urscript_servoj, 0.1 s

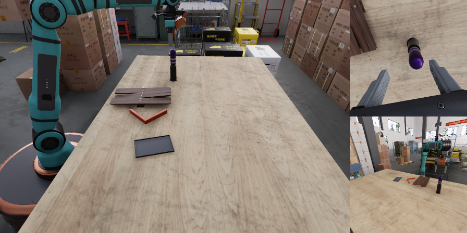R joints -23 13 80 -1 87 31, 736 288 238, 1 0 -100, 13 99 0, 70. Base. Camera 601 -898 572, 10 81 -58, 99 -14 -1
servoj([-0.4058, 0.2287, 1.3932, -0.0127, 1.5103, 0.5383])
rq_move(93)
set_base([0.000, 0.000, 0.0000])

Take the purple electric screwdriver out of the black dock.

servoj([-0.4085, 0.2410, 1.3996, -0.0013, 1.4960, 0.5403])
